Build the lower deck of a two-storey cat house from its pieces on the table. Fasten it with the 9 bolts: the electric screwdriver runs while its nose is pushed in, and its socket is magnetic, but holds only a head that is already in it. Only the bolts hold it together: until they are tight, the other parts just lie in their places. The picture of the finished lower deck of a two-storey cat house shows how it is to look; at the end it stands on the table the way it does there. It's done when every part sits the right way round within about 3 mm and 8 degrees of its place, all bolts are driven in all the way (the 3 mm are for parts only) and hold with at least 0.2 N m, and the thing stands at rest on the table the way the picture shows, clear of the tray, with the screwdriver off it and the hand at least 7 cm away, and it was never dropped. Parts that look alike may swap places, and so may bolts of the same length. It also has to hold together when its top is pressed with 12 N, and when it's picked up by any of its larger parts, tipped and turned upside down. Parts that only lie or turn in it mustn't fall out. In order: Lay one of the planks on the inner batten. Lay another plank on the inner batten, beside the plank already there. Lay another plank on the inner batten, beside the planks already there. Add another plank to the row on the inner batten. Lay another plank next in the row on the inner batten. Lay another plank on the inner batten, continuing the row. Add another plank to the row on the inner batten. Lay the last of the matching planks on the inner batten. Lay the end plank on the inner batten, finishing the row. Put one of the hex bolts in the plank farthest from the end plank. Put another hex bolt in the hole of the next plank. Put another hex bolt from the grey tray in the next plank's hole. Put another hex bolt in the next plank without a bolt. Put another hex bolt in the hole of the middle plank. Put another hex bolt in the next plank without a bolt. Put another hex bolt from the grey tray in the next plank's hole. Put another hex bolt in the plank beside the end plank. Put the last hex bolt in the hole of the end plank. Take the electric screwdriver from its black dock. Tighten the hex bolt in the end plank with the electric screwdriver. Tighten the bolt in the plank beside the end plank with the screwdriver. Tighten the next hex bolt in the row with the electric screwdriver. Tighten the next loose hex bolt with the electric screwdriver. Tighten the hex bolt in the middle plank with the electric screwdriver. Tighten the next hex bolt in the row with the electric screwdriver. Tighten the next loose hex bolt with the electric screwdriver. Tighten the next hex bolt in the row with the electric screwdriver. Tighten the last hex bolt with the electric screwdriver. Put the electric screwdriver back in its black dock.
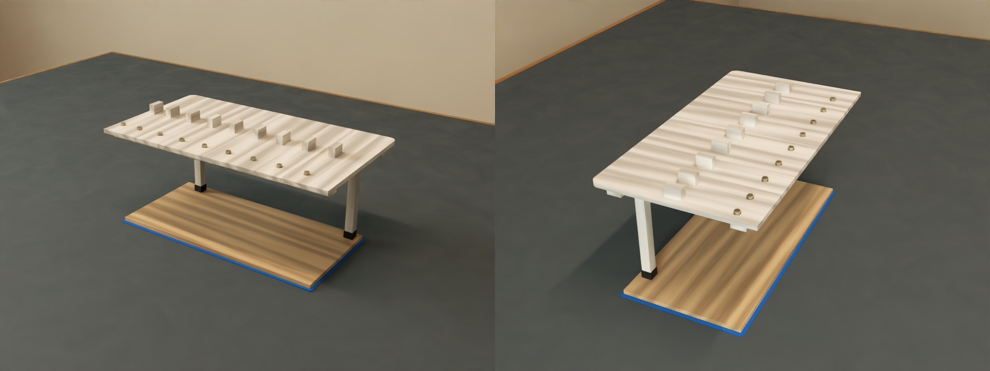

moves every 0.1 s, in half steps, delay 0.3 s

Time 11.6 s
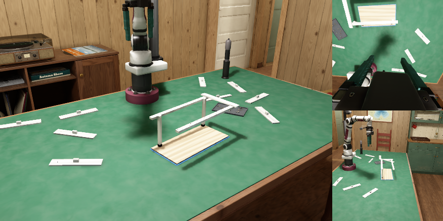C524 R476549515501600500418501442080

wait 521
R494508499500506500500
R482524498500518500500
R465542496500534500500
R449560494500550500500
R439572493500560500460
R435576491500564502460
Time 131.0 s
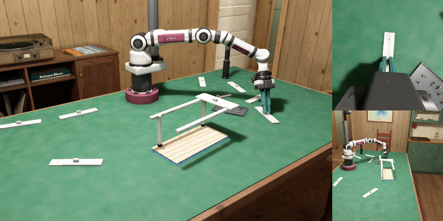C524 R612639553508590458402500482007

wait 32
R500492500
R498472500
R487456493502496502500
R466450480507490505500
R446446466509484507500
R431442459511480509500
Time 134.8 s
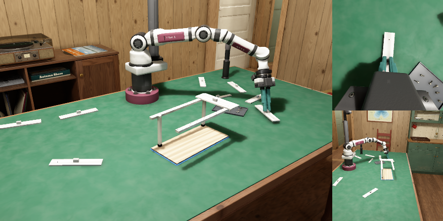C524 R612635553508590458402500481007

R425440456513478507500
R420442455513478507500
R420444453511478505500
R420444451508478503500
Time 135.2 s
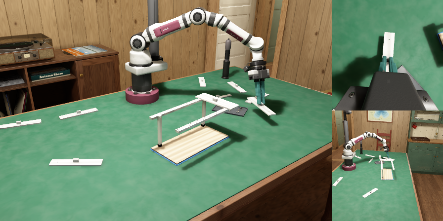C524 R601624546510593465405498469007

R420444451506480499500
R418446451506482497500
R418450449502482498500
R415454445500482496500
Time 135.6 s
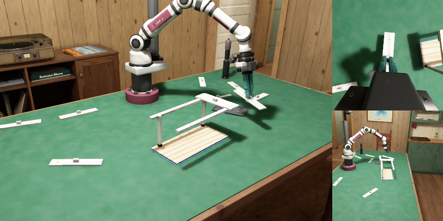C524 R584612536515595474411501454007

R415464441498482496500
R413478439493484495500
R411490438489486495500
R408496436488488497500
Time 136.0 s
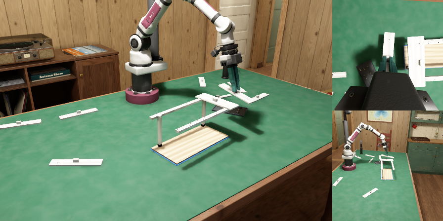C524 R565601524523595477419505441007

R415500441486490500500
R424506448486494500500
R443514462488496499500
R472524479
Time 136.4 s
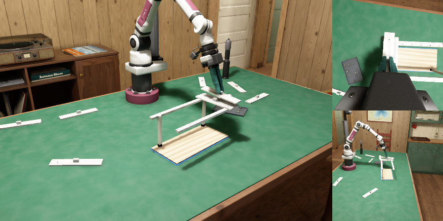C524 R549600513528592473425504434007

R491524493
R500514498
R500504500
hold
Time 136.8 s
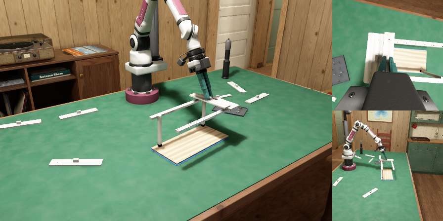C524 R539604507530590468426500432007

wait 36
R500502500
R502504500
R502504500
R502504500
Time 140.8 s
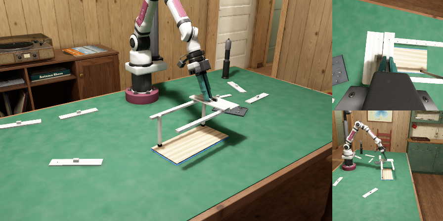C524 R539605507529590468426500432007

R500504502
hold
R502502502
R502504502
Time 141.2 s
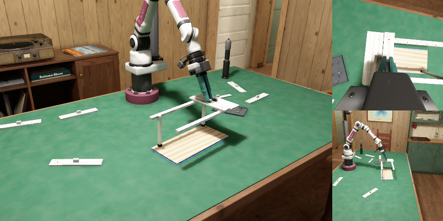C524 R540605507529590468426500432007

R502506500
R500506500
hold
hold
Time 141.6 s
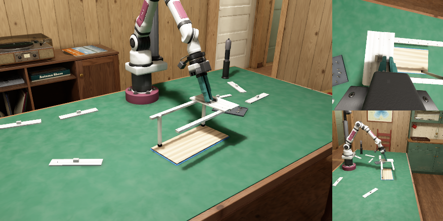C524 R540606507529590468426500432007

hold
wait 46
R500504500500500502514
R500504500500500502513
hold
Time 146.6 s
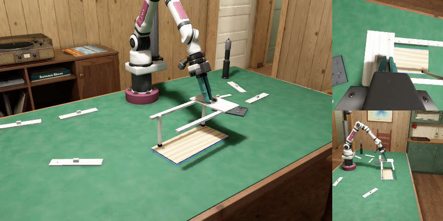C524 R540607507530590468426500432007

hold
R500498500
R500486500
R500466502
R519466522502490502500
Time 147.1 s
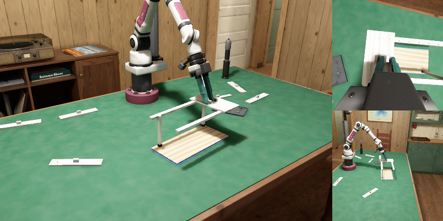C524 R540607507529590468426499432020

R542480552503474506500
R561496576503464508500
R568502585503460508504
R570504589503458508500
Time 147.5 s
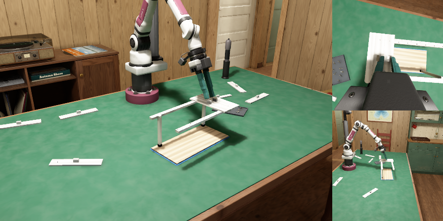C524 R541602509529590469428499431020

R570504589503458510500
R570506591503458510500
R568510589503458508500
R568516587503458508500
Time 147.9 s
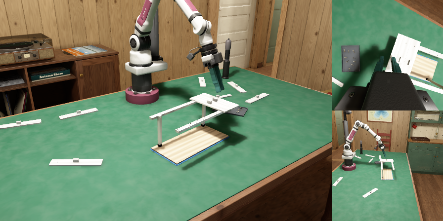C524 R554602525531593478449496414024

R566522587503460508500
R564528585503460508500
R564530587503460506500
R566532585503460506500
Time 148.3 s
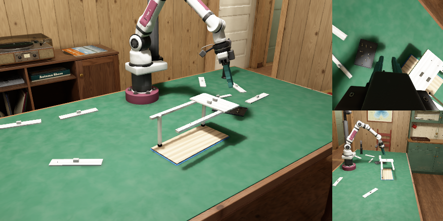C524 R569604543529595488477494403024

R566534585503460506500
R564536583503462506500
R562538584503462506500
R562540584501462506500
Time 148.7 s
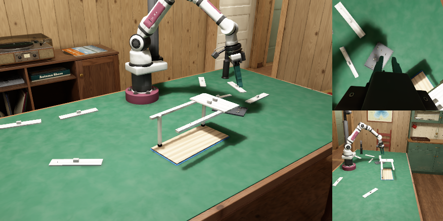C524 R582609560525597496505495400024

R563542581501462506500
R563542581500462504500
R563542581502462504500
R561540578502464504500
